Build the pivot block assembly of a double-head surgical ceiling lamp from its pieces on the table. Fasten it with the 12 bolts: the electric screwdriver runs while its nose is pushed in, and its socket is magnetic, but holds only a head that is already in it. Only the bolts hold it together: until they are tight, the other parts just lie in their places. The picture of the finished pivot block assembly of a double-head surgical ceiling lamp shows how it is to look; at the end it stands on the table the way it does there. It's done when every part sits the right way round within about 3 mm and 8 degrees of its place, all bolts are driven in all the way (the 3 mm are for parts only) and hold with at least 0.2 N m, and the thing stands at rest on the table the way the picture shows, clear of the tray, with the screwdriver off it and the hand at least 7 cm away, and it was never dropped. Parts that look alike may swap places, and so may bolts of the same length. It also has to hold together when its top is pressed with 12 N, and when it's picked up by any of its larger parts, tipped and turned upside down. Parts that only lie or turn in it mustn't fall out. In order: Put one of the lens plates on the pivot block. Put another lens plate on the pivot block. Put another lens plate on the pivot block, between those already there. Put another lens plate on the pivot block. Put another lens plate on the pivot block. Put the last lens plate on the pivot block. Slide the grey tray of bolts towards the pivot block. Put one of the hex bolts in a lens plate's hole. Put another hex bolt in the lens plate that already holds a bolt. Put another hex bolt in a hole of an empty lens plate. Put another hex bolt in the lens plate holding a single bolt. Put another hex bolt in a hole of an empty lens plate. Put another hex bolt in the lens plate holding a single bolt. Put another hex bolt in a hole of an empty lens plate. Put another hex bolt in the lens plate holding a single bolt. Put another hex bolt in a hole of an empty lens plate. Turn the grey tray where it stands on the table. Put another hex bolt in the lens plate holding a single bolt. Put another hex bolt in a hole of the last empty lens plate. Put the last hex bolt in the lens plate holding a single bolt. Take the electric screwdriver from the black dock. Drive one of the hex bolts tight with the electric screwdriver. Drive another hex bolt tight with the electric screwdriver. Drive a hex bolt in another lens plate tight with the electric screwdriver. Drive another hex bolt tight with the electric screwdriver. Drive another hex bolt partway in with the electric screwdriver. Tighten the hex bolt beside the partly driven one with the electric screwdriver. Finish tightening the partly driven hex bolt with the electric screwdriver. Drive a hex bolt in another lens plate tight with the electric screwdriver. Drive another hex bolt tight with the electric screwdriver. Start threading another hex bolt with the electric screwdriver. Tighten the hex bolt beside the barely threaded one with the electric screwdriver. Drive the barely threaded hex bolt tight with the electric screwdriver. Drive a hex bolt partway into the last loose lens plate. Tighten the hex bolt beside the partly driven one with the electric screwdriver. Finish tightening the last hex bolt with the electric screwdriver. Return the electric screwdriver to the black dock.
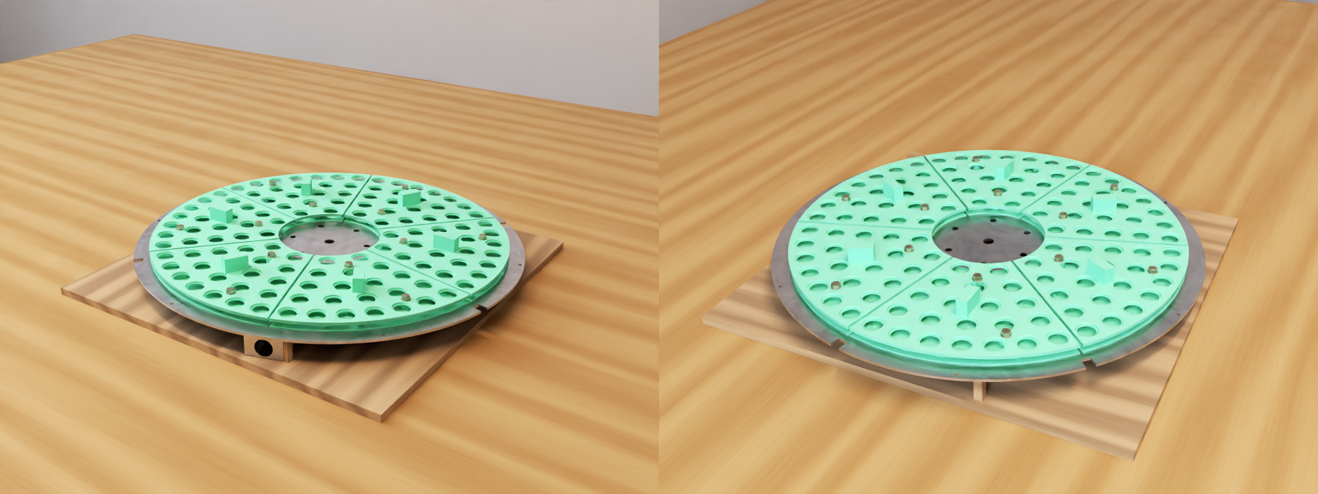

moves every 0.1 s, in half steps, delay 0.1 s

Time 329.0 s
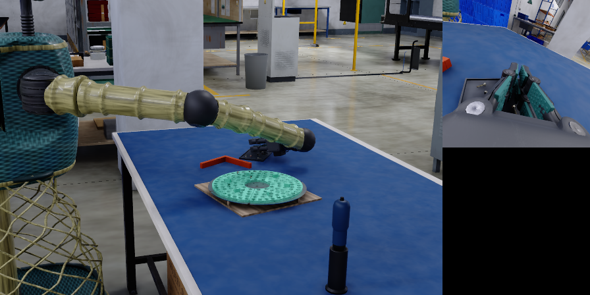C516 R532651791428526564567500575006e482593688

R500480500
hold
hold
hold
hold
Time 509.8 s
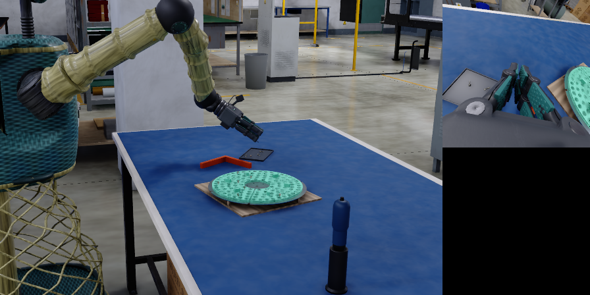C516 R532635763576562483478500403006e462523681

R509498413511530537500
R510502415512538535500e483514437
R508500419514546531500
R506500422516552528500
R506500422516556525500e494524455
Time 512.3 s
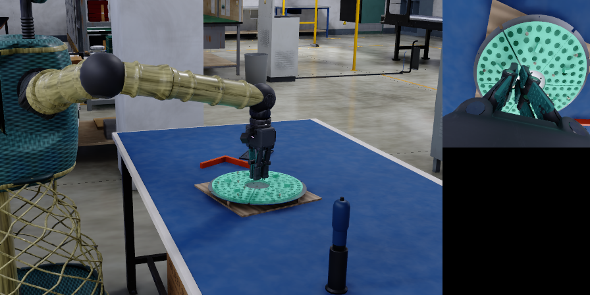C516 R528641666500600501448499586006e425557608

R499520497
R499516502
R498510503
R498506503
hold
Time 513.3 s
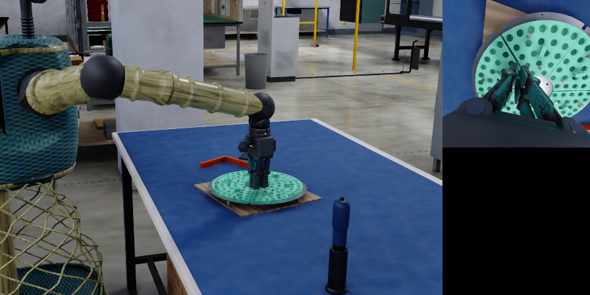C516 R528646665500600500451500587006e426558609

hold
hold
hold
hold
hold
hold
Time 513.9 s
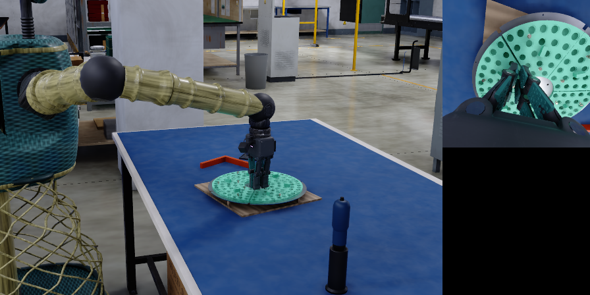C516 R528646665500600500451500587006e426558609

hold
hold
hold
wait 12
R499500502
R501502503
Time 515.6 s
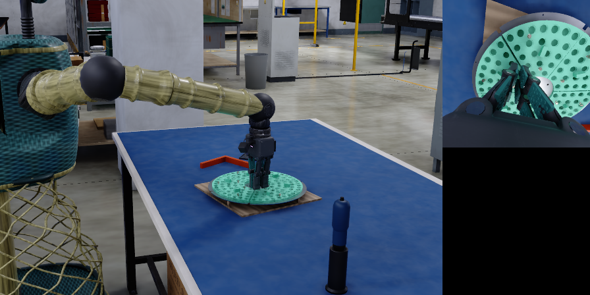C516 R528646665500600500451500587006e426558609

R501502503
R499502502500502500500
R499502502
R499504502
R499504502
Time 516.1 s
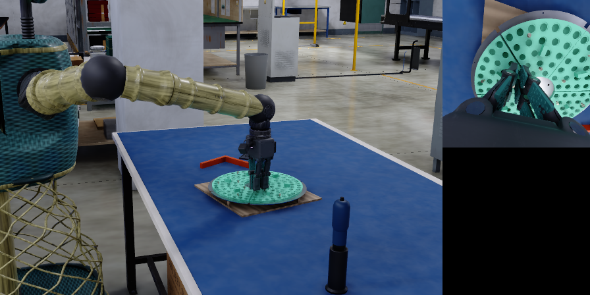C516 R528647665500600500452500588006e426558609

R497504501
R497504501
R497504501
R497504501
hold
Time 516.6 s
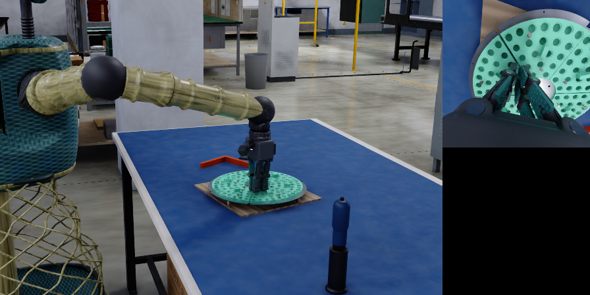C516 R528649665500600500452500588006e426558609

R498502503
hold
hold
hold
hold
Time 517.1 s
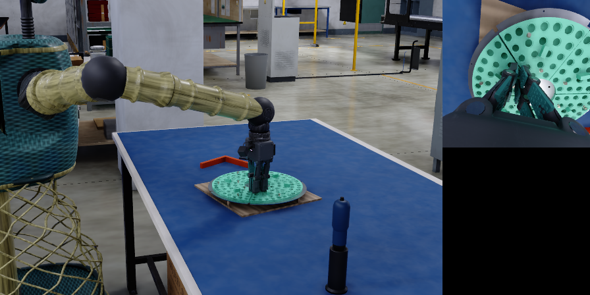C516 R528649666500600500452500588006e427558609

hold
hold
hold
hold
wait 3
R499498502500500500514
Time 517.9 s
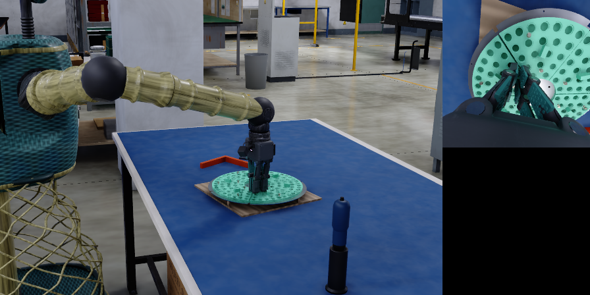C516 R528649666500600500452500588006e427558609

R499498502500500500507
hold
hold
hold
R500496500
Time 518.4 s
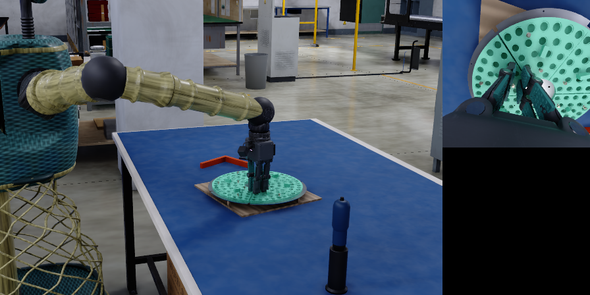C516 R528649666500600500452500588013e427558609

R500492500
R499486502
R499480502500500500513e497502498
R500476500
R500476500500500500520
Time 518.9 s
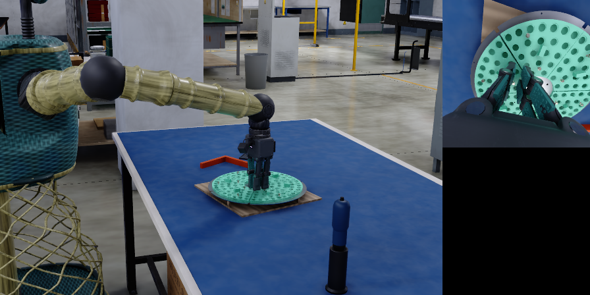C516 R528645665500600501452500588028e426558608

R499478502
R499482502
R499486502
R499490502
hold
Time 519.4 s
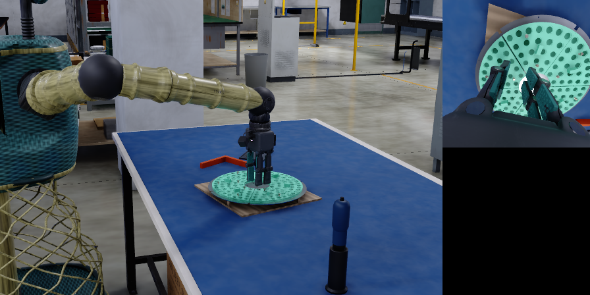C516 R528641665500600501452500588034e425557608

hold
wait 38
R499496502
R499494502
R500494504500498500500
R499494509500494500500
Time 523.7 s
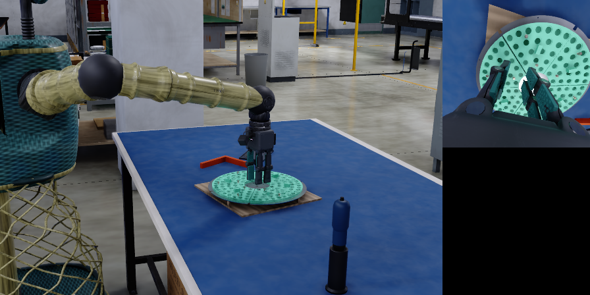C516 R528640666500600501452500588034e425557608

R501494519500488500500
R502494533500480500500
R503494548500472500504e523484520
R505496563500462500500
R508496574499454502500
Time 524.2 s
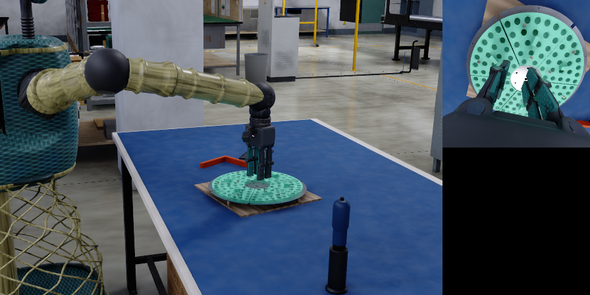C516 R529639676500600501434499575038e430552613

R511494585496448502500
R512492595494444503500e555466564
R509494596490444506500
R510496594484446507500
R512496595477446508500
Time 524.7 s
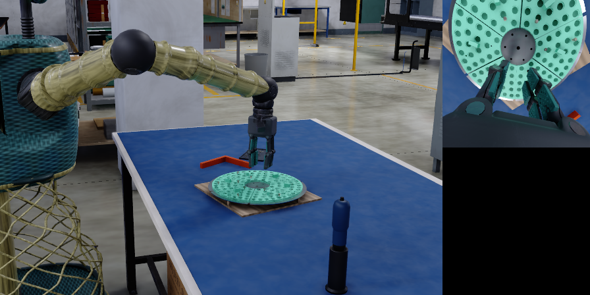C516 R532638700496600491406500533038e446541633

R510494598471448506500e565454619
R508492597466450503500
R508492595462450499500e553458632
R507492596461450496500
R506494598460452493505
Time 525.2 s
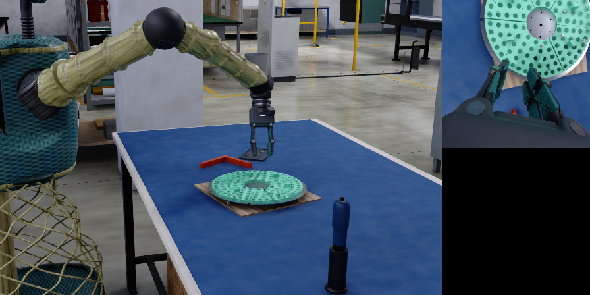C516 R535637726506591459401500485038e461529669

R503494599460456489500e528468643
R502494605460462486500
R501494607460468481500e517482655
R497496609461474480500
R496500611459482479500e506506674
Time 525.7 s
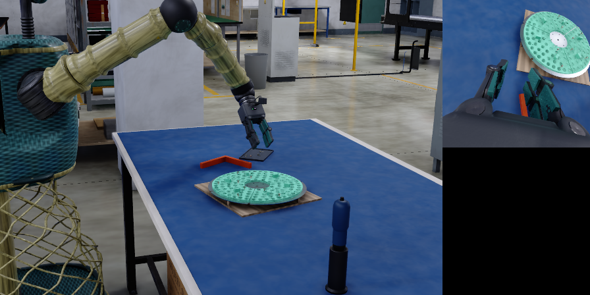C516 R535636754535568435412500453043e467523710

R495502608460490477500
R497510602462496478503e497538665
R495514589467498481500
R496524574473498482496
R497528558478500485500e495556592
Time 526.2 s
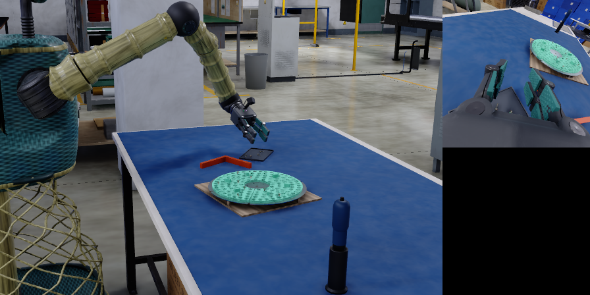C516 R534639779548536420414500449042e466533752

R497532542484500491500
R499534525491500495500
R500532512
R499528502
R500520500
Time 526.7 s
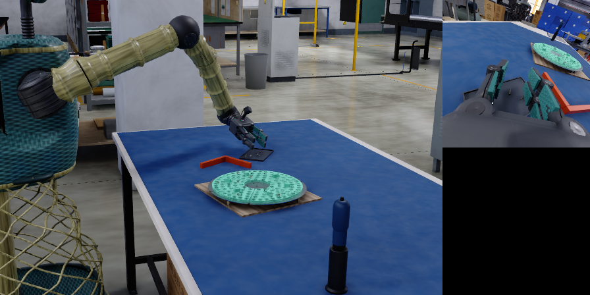C516 R534648786549527417414500449042e466543763

R500510500
R500506500
Re504506498
hold
hold
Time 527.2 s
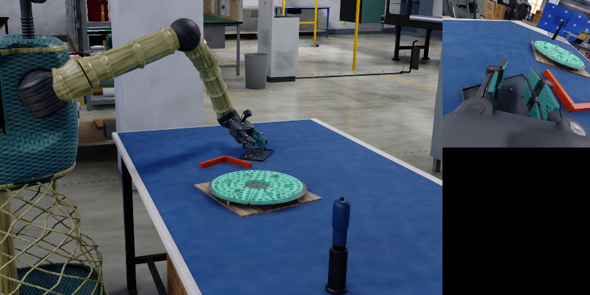C516 R534650786549527417414500449042e467545763

R499498502498500499500
hold
hold
R498500499
hold
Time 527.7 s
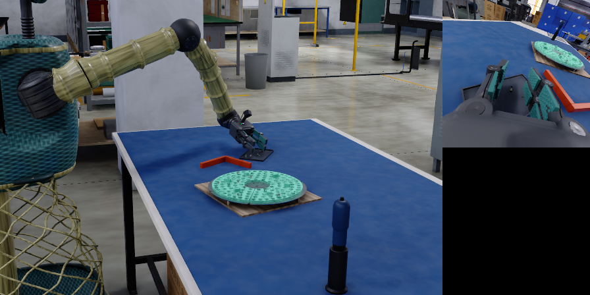C516 R534650786549527417414500449042e467545763

hold
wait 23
R500500500500500500468
hold
R502502501
R503504499
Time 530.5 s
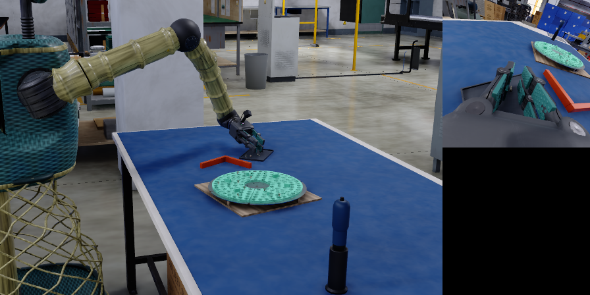C516 R534650786549527417414500449011e467545763

R501506498
R501506498
R500504500500502500500
R500506500
R500508500
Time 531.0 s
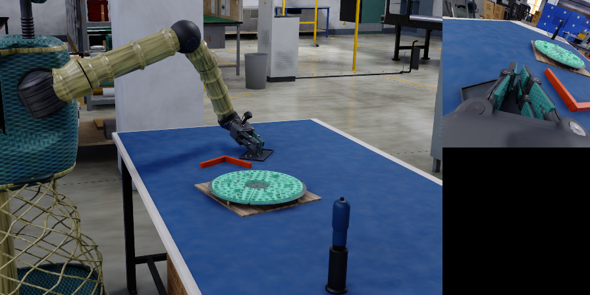C516 R534652786548527417413500450010e467547764

R500508500
R500506500
R500506500
R500506500
R499504502e504504493
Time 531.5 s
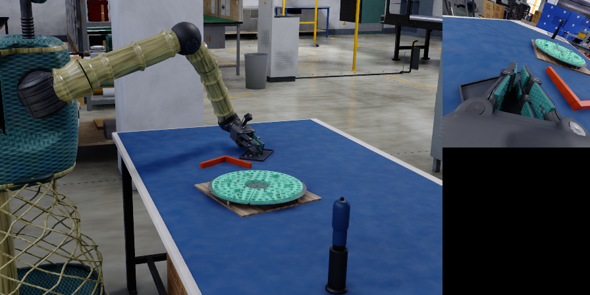C516 R535653786548527417413500450010e467548765

R500500500e500500500
hold
hold
hold
hold
hold
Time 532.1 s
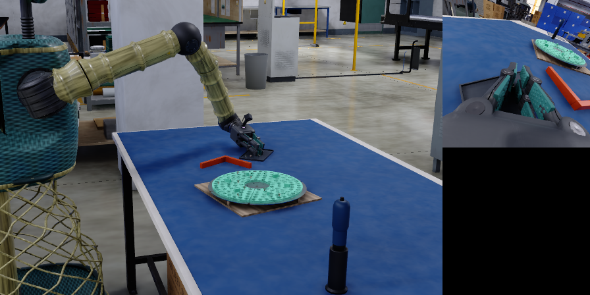C516 R535653786548527417413500450010e467548765

hold
R500500500500500500490
hold
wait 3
R499498502
R499494502
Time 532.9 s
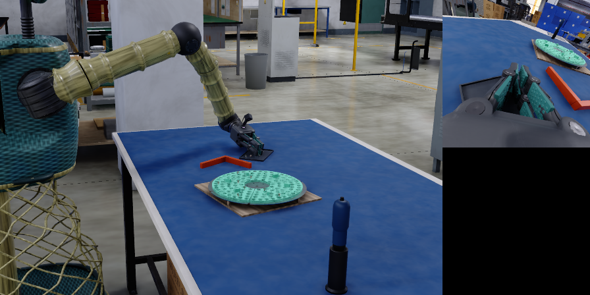C516 R535653786548527417413500450006e467548765

R499490502
R498484499
R498480499
R500478500
R500484500
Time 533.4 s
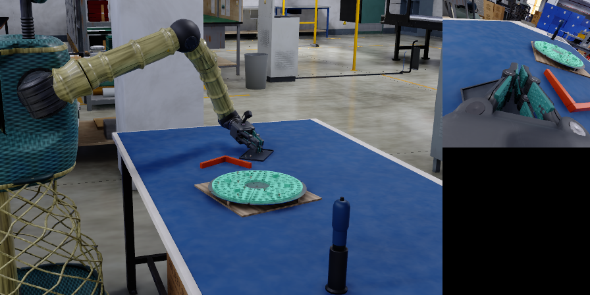C516 R534649786548527417413500450006e466544764

hold
hold
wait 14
R500498500
R500496500
R500490500
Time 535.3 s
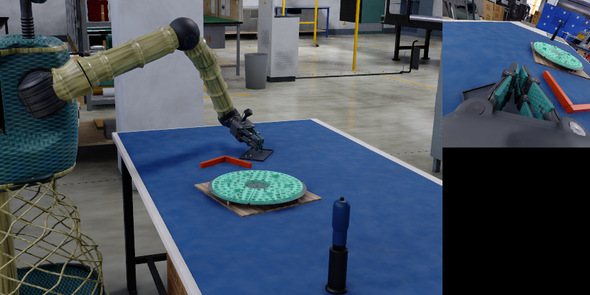C516 R534648786548527417413500450006e466544764

R500484500
R500478500503500499500e498484487
R500472496504500500500
R503470488505500503500
R504468477508500507500
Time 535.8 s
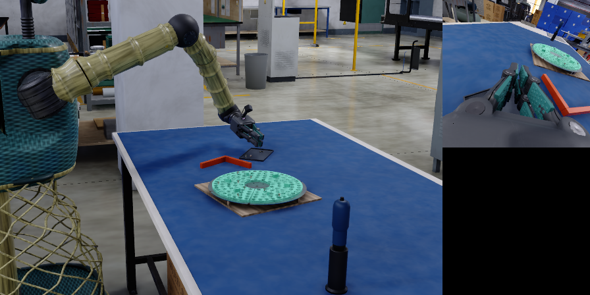C516 R535643785548529417414501450006e465538760

R508468466514500508500e505458439
R512472451521500512500
R516476436526502515500e510454390
R519482423531502518500
R523488412536500521500e508466345
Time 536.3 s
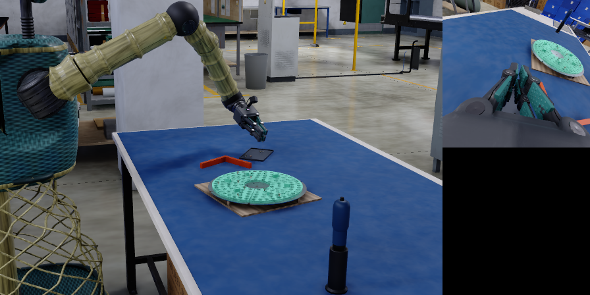C516 R538636772544547424413500450006e467526736

R524494403542500524500
R526498399543502525500e500492320
R528498396543502525500
R528500396543502525500e487522322
R528502396543502525500
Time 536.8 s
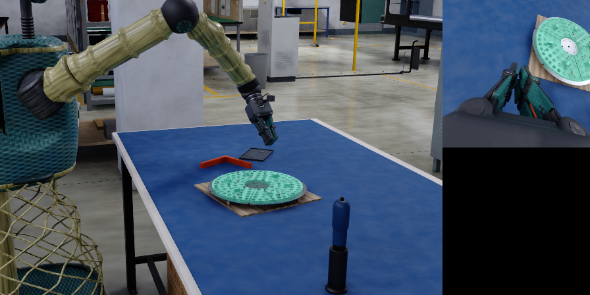C516 R545635746529580448413500451006e466526689

R528504396543502522500e476548341
R527504398541504521500
R524504398539504520500e474560374
R525504401534504517500
R522504402529504514500e475554412
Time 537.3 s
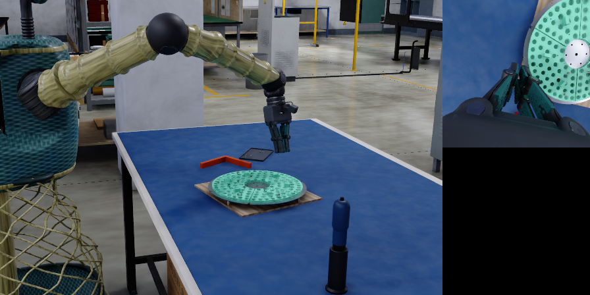C516 R552636718509598483412500453006e459540653

R521502404523502513500
R520502405517502510500
R519504412510504506500e482534455
R516508417505504503500
R514510427
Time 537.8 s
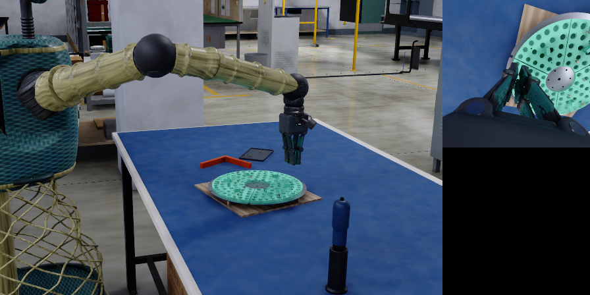C516 R558637692500600500410500456006e454550638

R513510441498502499500
R511512453498502499500
R508516466
R504518477
R501520487
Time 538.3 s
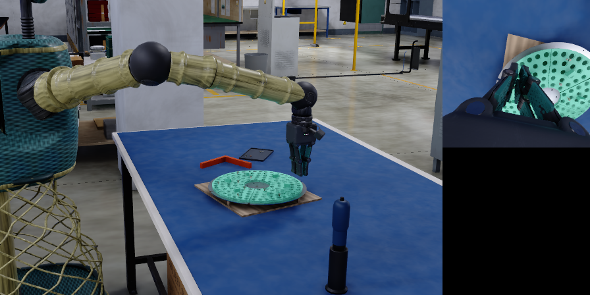C516 R561641679500600501410500457006e453553635

R500518496
R500516500e502512497
R499512502
R497506501
R497502501
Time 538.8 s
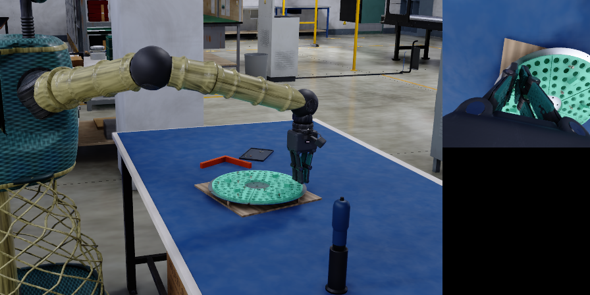C516 R561646677500600500410500457006e453555635

R499500502
hold
hold
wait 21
R497500501
R497502501500502500500
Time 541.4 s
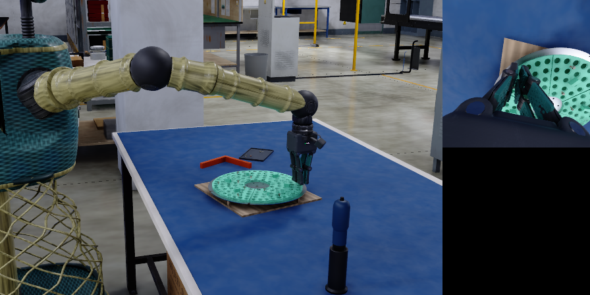C516 R561646677500600500410500457006e453555635

R497504501
R499504502
R499502502
R499502502
R499504502
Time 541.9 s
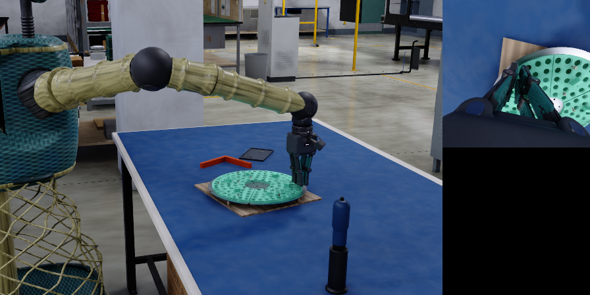C516 R561647677500600500409500458006e453556635

R499504502
R497502501
R497502501
R499502502
R499502502
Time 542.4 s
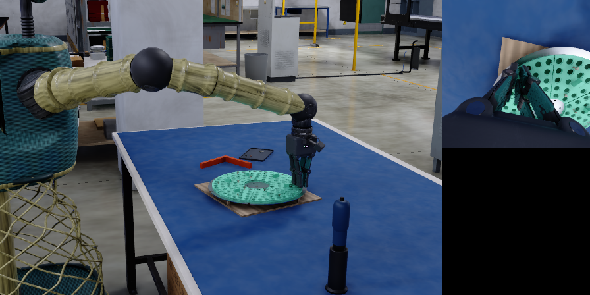C516 R561649677500600500409500458006e454556635

hold
hold
hold
hold
hold
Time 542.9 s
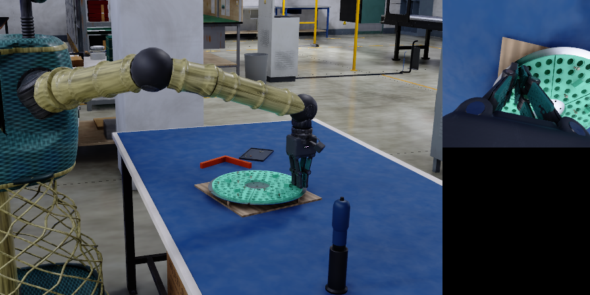C516 R561649677500600500409500458006e454556635

hold
hold
hold
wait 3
R499498502500500500514
R499498502500500500507
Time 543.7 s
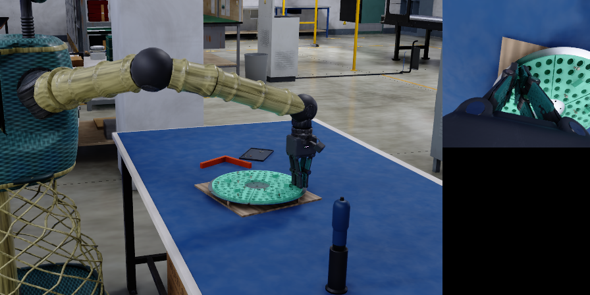C516 R561649677500600500409500458006e454556635

hold
hold
hold
hold
R499494502
